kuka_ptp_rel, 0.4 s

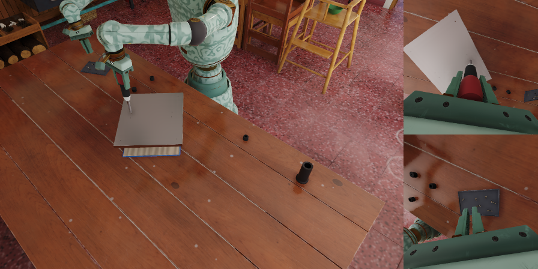R joints 98 39 -92 70 -103 95 -48, 599 -230 116, -8 30 -95, 74 -62 -25, 8. L joints 117 37 -98 63 -120 119 0, 624 308 256, 0 0 -100, 25 -97 0, 38. Torso joints 245. Base. Camera 896 1237 972, -38 -55 -74, -82 57 -1

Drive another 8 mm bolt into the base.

R: PTP_REL {A1 0.02, A2 -4.27, A3 -6.21, A4 0.53, A5 -12.19, A6 -1.60, A7 19.43}
R: GRIP(9.1)
L: PTP_REL {A1 0.00, A2 0.10, A3 -0.02, A4 0.06, A5 -0.02, A6 -0.01, A7 -0.03}
L: GRIP(0.0)
